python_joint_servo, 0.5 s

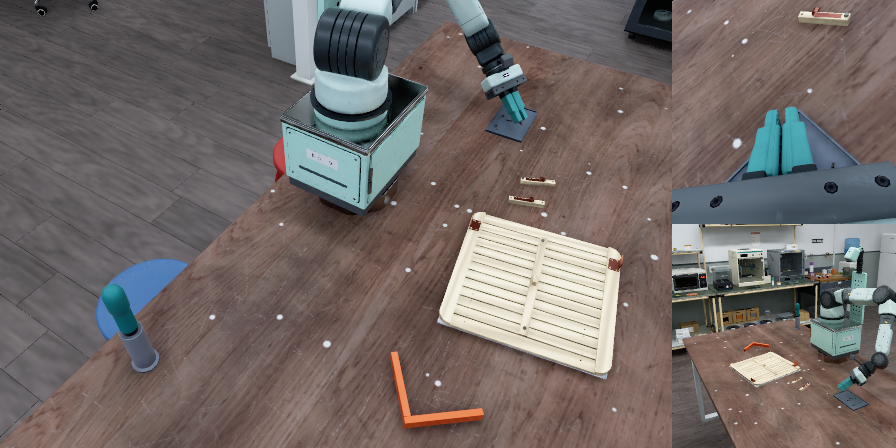R joints -102 75 -32 90 -24 43 -35, 246 394 54, 72 -34 -61, -53 -83 -17, 6. Camera 485 -836 903, -37 57 -73, 84 54 0
arm.servo_j([-1.788, 1.303, -0.562, 1.572, -0.420, 0.757, -0.605])
arm.gripper.move(0.006)

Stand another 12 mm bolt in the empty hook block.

arm.servo_j([-1.786, 1.237, -0.672, 1.746, -0.221, 0.578, -0.203])
arm.gripper.move(0.004)
